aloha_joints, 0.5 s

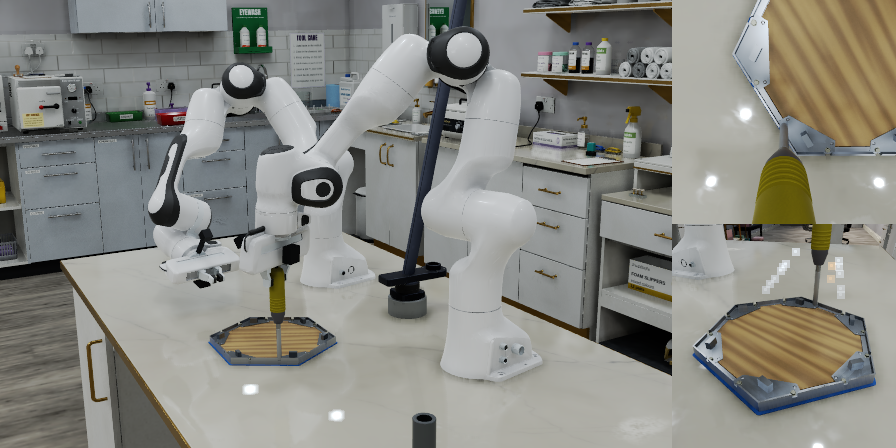R joints -57 37 47 141 49 60 26, 434 -233 100, -20 94 -26, 98 21 0, 9. L joints -19 -14 52 152 22 35 -46, 424 136 197, 3 -5 -100, -88 -48 0, 34. Camera 1062 1659 707, -45 -86 -23, -89 46 -2
[-0.332, -0.239, 0.916, 2.647, 0.385, 0.616, -0.804, 0.42, -0.990, 0.637, 0.815, 2.467, 0.857, 1.051, 0.451, 0.12]

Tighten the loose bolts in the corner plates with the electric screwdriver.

[-0.345, -0.211, 0.928, 2.650, 0.365, 0.594, -0.790, 0.34, -0.990, 0.637, 0.815, 2.467, 0.857, 1.051, 0.451, 0.12]
